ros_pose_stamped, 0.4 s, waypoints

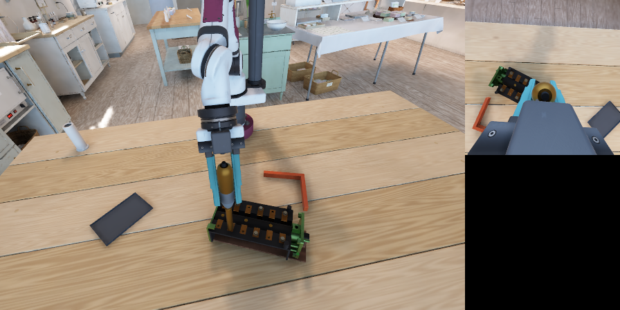R 510 -97 205, 45 -2 -89, -5 -100 0, 30. Camera 762 -117 539, -74 10 -66, 17 98 -4
pose: {position: {x: 0.5098, y: -0.0974, z: 0.2051}, orientation: {x: 0.972, y: -0.027, z: 0.234, w: 0.005}}
gripper: {position: 0.0298}

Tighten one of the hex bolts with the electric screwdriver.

pose: {position: {x: 0.5096, y: -0.0976, z: 0.2006}, orientation: {x: 0.972, y: -0.027, z: 0.233, w: 0.005}}
gripper: {position: 0.0000}
